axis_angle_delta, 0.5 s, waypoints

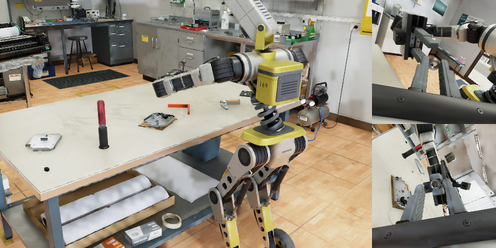R 399 -34 261, 0 100 0, 25 0 97, 32. L 413 12 259, -48 -87 13, -84 49 22, 18. Base. Camera -1158 1157 730, 79 -50 -37, -53 -85 1

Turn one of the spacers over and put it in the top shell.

right position: 0.1 -3.2 0.0; rotation: 0.95 -0.32 -0.06 0.1
left gripper: 0.0
base: 0.0 0.0 0.0
